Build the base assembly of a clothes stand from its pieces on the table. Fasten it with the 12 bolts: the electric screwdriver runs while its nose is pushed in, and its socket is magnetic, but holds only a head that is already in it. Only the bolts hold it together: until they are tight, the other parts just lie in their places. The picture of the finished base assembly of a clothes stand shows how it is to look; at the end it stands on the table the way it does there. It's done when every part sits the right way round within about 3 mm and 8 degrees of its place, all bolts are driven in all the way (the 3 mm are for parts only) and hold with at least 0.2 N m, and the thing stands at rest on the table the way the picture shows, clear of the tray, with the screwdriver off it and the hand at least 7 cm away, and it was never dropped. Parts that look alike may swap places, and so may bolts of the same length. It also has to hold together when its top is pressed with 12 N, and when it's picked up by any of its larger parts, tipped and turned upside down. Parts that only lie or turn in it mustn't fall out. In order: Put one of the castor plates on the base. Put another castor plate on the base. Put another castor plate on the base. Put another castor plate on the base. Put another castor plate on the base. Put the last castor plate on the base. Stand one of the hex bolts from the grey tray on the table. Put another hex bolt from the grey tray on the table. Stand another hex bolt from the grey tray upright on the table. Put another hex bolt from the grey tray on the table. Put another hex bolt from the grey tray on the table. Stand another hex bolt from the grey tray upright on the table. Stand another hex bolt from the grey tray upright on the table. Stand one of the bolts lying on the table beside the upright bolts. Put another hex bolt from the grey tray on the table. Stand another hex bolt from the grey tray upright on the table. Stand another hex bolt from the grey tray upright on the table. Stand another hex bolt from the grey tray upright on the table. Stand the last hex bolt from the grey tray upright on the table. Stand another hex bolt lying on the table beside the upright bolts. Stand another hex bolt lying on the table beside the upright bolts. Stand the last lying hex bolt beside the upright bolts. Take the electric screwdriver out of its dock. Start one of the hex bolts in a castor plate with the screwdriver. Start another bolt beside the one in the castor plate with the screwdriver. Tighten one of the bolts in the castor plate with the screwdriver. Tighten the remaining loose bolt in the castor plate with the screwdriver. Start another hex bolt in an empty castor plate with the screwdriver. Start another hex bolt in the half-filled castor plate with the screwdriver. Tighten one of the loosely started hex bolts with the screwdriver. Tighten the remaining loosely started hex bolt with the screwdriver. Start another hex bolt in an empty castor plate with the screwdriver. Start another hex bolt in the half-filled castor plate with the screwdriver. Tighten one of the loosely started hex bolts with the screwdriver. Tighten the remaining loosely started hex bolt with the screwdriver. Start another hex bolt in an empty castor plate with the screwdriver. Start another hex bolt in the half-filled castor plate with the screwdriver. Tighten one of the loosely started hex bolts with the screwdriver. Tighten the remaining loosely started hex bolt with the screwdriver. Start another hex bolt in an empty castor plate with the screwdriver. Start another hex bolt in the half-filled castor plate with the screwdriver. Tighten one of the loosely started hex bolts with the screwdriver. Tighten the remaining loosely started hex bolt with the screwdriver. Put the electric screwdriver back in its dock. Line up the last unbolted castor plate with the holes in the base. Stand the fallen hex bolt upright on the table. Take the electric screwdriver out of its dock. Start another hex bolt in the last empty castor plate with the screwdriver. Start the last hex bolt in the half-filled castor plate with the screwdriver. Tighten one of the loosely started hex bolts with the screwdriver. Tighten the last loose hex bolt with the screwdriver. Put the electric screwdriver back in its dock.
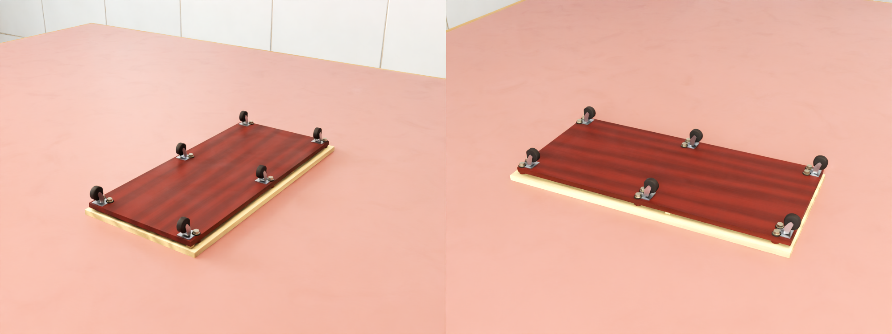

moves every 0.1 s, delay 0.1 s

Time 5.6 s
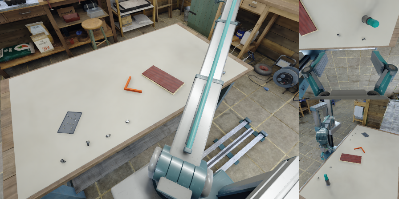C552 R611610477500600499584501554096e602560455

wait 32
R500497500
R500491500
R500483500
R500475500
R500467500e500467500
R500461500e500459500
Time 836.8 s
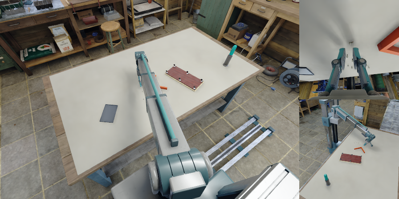C552 R485715457508591460598500520017e486658456

R499499499496453497500
R499498499494453496500
R499498499492454493500
R499498499492454490500
R499498499492455487500
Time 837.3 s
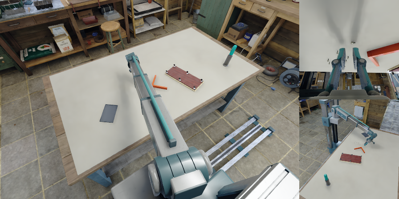C552 R484715456536587468566500575017e472659452

R499498499492456484500
R499498500493457481500
R499499501495458478500
R499499501497459476500
R499500502500461475500
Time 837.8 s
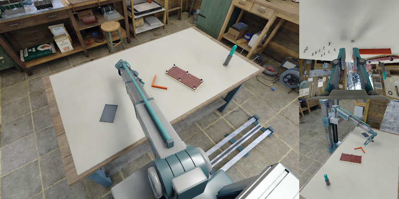C552 R484714456568573491513500599017e456665440

R499500502502464475500
R499500502504468477500
R499501502505472480500
R499501502505477483500
R499502502505481487500
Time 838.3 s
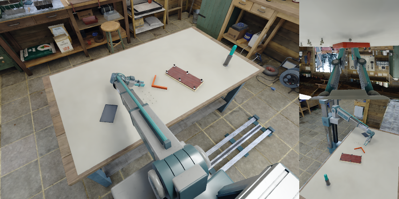C552 R484714457583548528468501595017e448678422

R499506501504487491500
R500508500503492494500
R500507500502496497500
R500505500
hold
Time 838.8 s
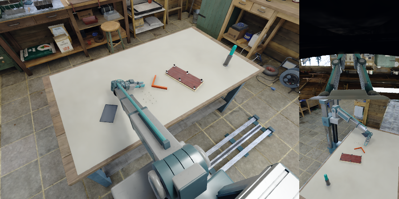C552 R484716458583537542454501589017e448685413

hold
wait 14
R500501500500500500493
R500503500
R499505499
R499506499500499500500
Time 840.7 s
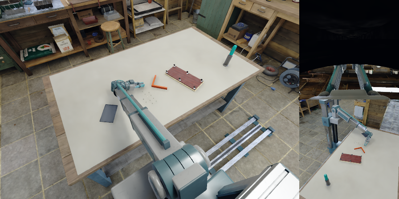C552 R484717457583537543454501589010e448686413

R499506499
hold
R500503499
hold
R500502500
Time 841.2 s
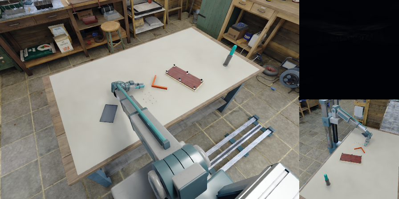C552 R484719457582537543453501588010e448688412

R500502500
R499502500
R499502500
R499502500
hold
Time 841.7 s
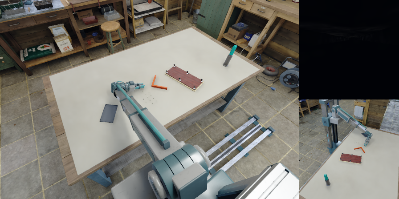C552 R483719457582537543453501588010e448688412

R500502500
hold
R500500500
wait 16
R501500501
hold
hold
hold
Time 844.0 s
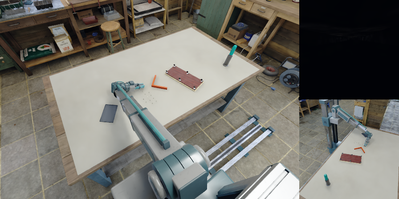C552 R484719457582537543453501588010e448689412

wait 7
R500500500500500500490
hold
hold
hold
hold
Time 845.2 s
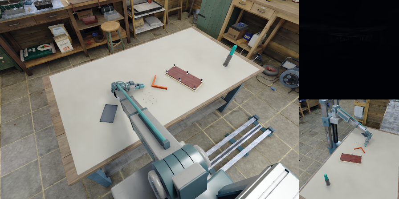C552 R484719457582537543453501588006e448689412

hold
hold
R500498500
R501496500
R500493500
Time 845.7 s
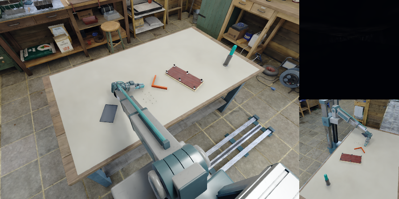C552 R484719457582537543453501588006e448689412

R500491500
R500488500
R500488500
R500491500
R500495500
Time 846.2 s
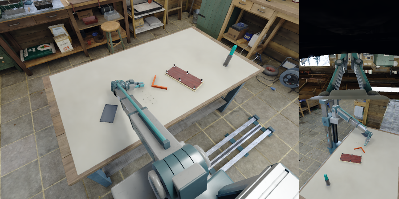C552 R484715457582537543453501588006e448685412

hold
hold
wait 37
R500496497498500503500
R501490493496501509500
R501483489492501517500
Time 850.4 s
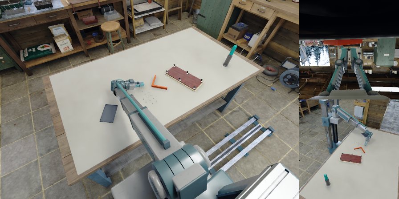C552 R484715457582537543453501588006e448684412

R502479485489502524500
R502477482487502530500
R503479477484503535500
R502484472482503539500
R502491468481504541500
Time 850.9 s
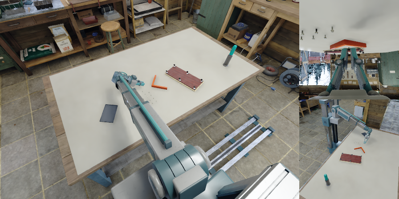C552 R485707451567566534456499590006e457663410

R501499467482503541500
R501506468483503540500
R501512472484503537500
R501517476485503533500
R501520481487502528500
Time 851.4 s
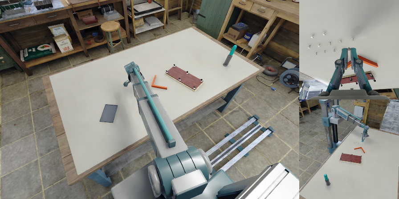C552 R485707439522597512461498592006e480647409

R501521485489502523500
R501521489492501517500
R501520493495501511500
R500517496497500506500
hold
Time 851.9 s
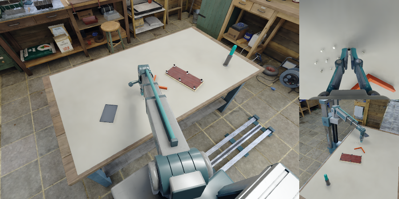C552 R485715433492600497463499593006e495653410

hold
hold
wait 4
R500501500
R500502500
R500503500
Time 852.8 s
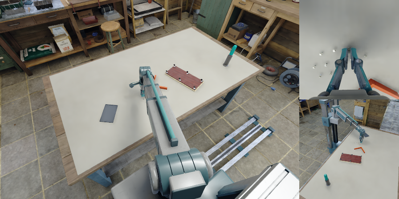C552 R485718432490599496463500593006e496655410

hold
R500502500
R500502500
hold
R500502500
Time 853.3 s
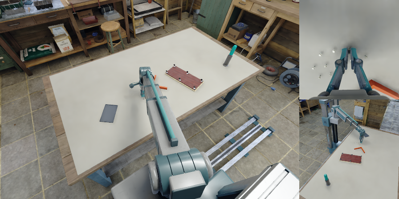C552 R485719432490599496463500593006e496656410

hold
hold
R500500500
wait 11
R500499500
hold
hold
R500500500500500500514
R500500500500500500509
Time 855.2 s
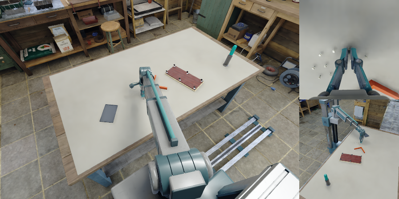C552 R485719432490599496463500593006e496656410

hold
hold
hold
hold
R500499500
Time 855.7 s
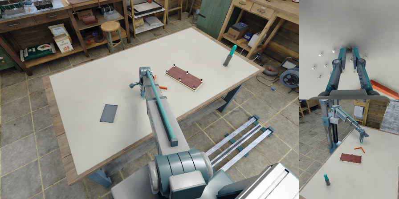C552 R485719432490599496463500593015e496656410

R500498501
R500495500
R500492500
R500488499
R500483498501499498500
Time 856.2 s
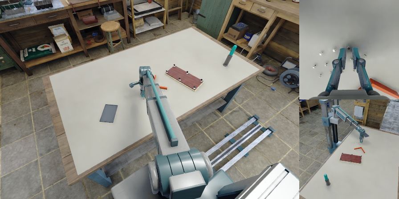C552 R485717432490599496463500593015e496655410

R500479496503498494500
R501476492505496489500
R502475489508494484500
R502474487510493480500
R501473487510492478540
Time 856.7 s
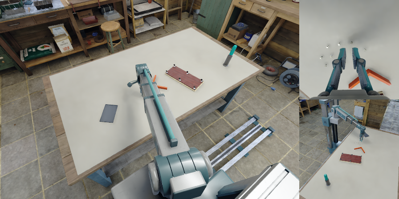C552 R486708430502600502459499591015e492648406

R501473487510492478540
R501474488509493481540
R502476489508494484540
R501481491506495488540
R501488494503497492540
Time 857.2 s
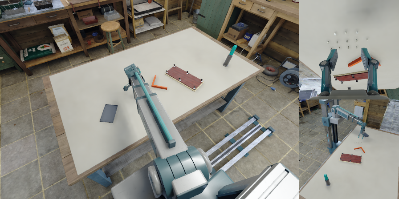C552 R486698425527595515450500587062e480641394

R500494497501498496527
hold
hold
hold
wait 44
B500495500
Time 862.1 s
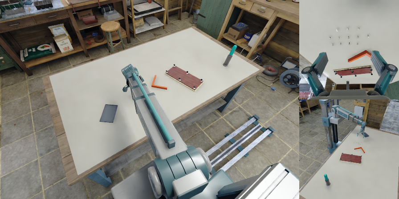C552 R486696424531593518448501586096e477639391

B499484500
R501500501 B499470500
B500456500
B500445500
B499438500
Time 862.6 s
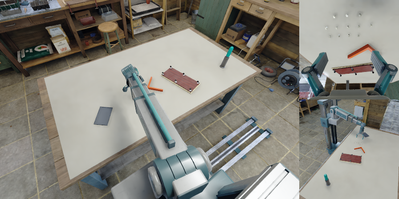C553 R496702423531593518448501585096e485645388

B499436500
B499437500
B499442500
B500450500
B500461500
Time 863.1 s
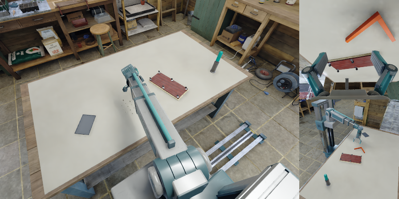C553 R490699423531593518448501585096e479642388

B499475500
B500489500
hold
hold
hold
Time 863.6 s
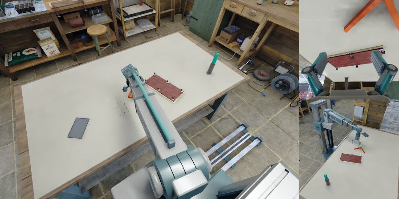C552 R487697424531593518447501585096e479641390

hold
hold
hold
hold
hold
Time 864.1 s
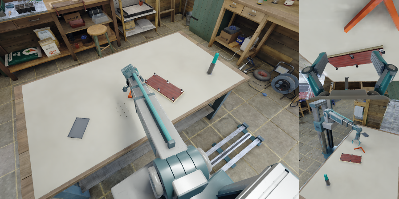C552 R487697424531593518447501585096e479641391

hold
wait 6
R507499504500501500500
R517497508500503501500
R530493515500505502500
R543490521500508503500
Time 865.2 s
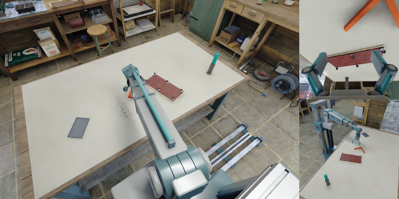C552 R489697425531593518448501585096e480640392

R551488525500510503500
R557487528500511503460
R560486530501512503500
R562485532501513504500
R563485533501515504500
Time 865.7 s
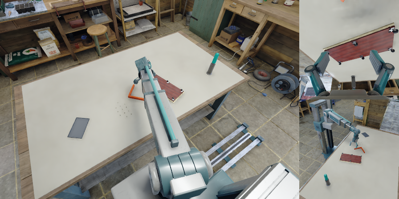C552 R508693435529595514459499591084e497636402

R563486533500516505500
R563486533500516504500
R563486533500516505500
R562486533501516504500
R561485534501517505500
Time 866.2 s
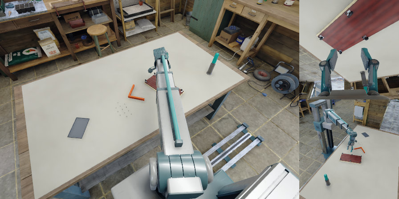C552 R532687448525596508479497598056e519631417

R561484533501517505500
R562482532501517505500
R563483532500517505500
R563484532500518505500
R562484533500518505500
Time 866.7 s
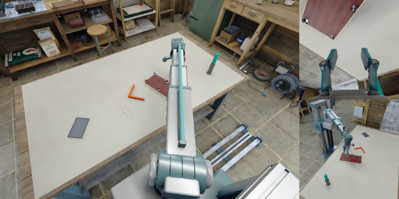C552 R556681460519598504503495600056e542625433

R562485531501518505500
R562484531501517505500
R562484532501517505500
R562484533500517505500
R562486533500517505500
